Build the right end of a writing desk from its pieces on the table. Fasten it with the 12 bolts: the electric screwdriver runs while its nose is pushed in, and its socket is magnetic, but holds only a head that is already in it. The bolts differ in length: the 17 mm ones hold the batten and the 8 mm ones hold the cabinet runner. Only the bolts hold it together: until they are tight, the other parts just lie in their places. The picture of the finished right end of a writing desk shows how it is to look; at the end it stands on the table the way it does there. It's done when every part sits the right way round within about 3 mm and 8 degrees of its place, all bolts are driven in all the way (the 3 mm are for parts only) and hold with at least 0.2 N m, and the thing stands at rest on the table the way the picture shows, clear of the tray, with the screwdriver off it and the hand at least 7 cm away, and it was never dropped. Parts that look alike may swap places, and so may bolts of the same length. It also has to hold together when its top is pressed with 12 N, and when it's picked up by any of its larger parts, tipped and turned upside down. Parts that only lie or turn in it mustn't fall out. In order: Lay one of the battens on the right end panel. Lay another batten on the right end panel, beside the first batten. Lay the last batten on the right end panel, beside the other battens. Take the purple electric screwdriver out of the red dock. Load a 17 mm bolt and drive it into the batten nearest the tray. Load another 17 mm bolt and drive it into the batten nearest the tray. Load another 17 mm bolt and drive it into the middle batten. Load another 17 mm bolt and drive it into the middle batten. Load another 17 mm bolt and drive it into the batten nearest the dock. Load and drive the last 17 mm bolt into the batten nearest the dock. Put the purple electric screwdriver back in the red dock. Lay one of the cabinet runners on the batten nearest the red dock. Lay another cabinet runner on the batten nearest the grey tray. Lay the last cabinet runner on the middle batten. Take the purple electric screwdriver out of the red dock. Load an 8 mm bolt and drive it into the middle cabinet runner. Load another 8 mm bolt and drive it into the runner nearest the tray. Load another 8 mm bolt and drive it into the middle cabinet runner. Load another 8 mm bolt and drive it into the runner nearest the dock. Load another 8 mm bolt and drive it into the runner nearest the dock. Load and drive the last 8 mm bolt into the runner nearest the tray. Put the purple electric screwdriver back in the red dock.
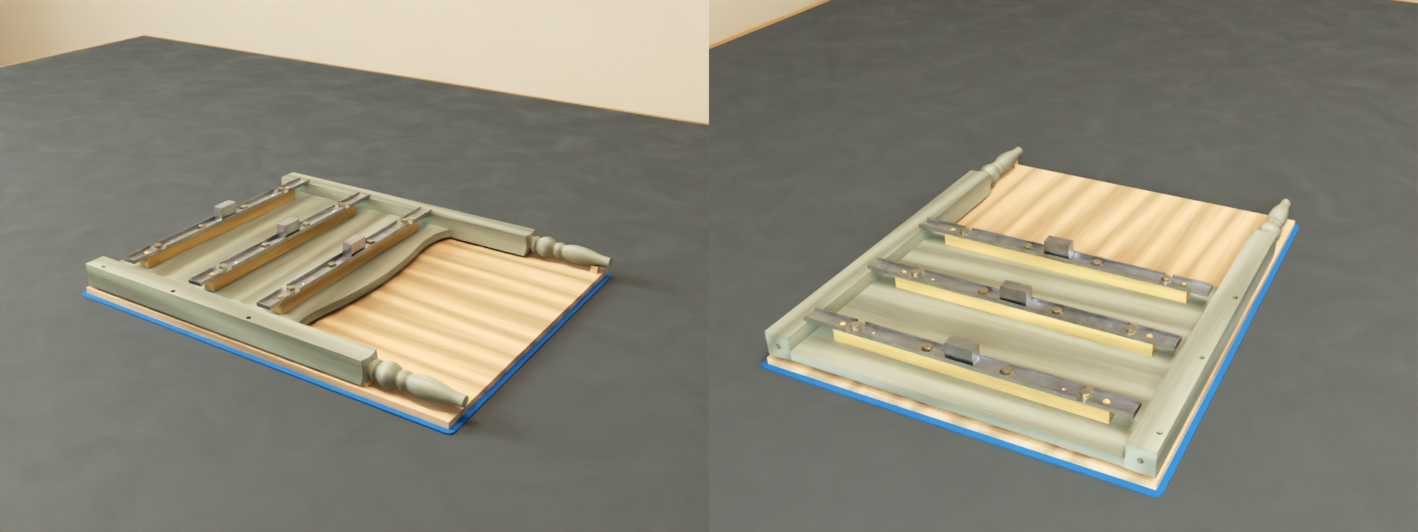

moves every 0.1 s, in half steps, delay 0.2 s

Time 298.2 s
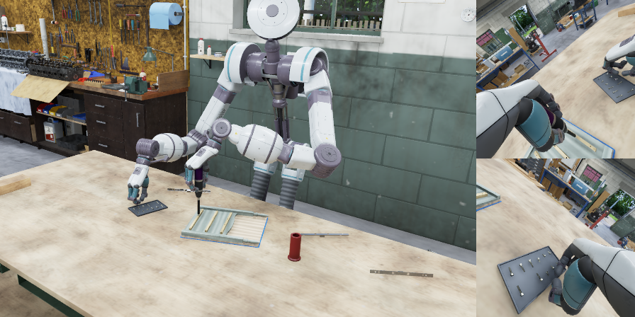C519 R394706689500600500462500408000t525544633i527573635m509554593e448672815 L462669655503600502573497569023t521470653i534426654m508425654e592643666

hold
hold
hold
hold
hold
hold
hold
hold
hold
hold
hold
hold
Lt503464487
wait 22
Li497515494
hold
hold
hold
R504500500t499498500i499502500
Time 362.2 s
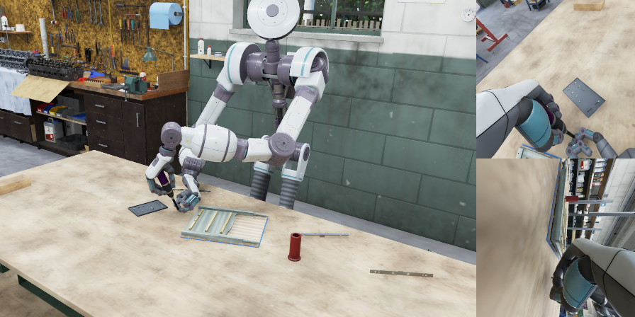C519 R440705669442555440568491427000t524549633i528564635m508554583e447670833 L429675660532590530582458539023t519470652i532427654m508426654e545633670

L502500501493478492500
L501500503502504501500
L501500503507526508500
R501500498 L501500503511534509500
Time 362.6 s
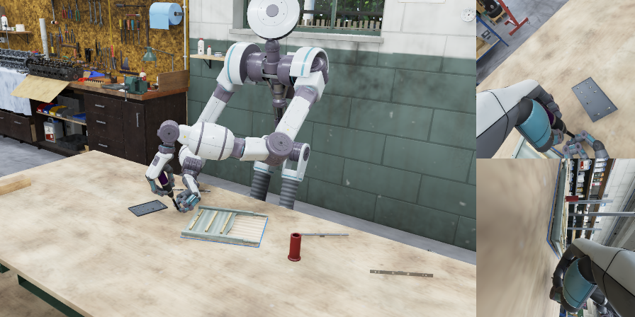C519 R440705669442555440568491427000t524549633i528564635m508554583e447670833 L429675660532590531568456558023t519470652i532427654m508425654e543633671

L501498503513534510500
L501498503512534512500
L501500503509526509500
L502500501506514505500
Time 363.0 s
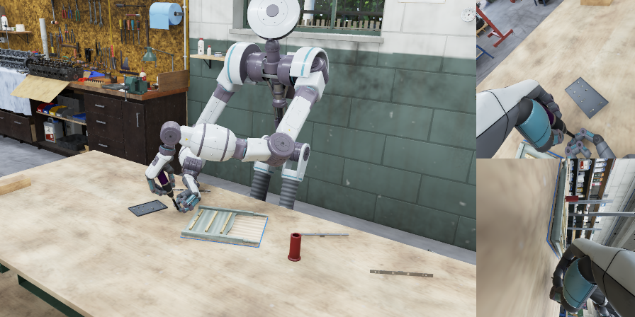C519 R440705669442555439568491427000t524549633i528564635m508554583e447670832 L429674660532590529582458539023t519470652i532427654m508426654e544633670

hold
hold
Lt505463487
hold
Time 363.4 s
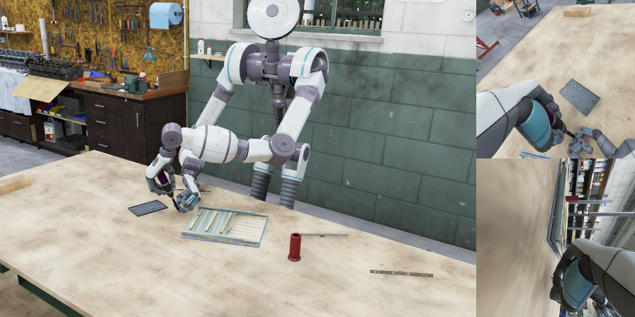C519 R440705669442555440568491427000t524549633i528564635m508554583e447670832 L429675661532590529588461526023t520470652i532427654m508426654e545634670

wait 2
L500496500499496497500
L498494499497488497500
L496490498494480493500
L497486497492472490500
